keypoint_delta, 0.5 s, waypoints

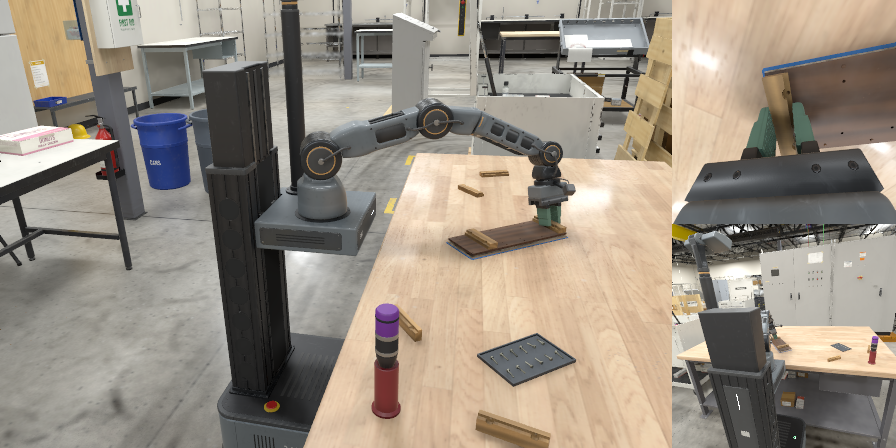R 588 582 1395, 10 97 -24, -92 0 -38, 23. Base. Camera 616, -1 38 92, 100 3 0

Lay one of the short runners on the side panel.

R501500500510500505490500496 B500500500
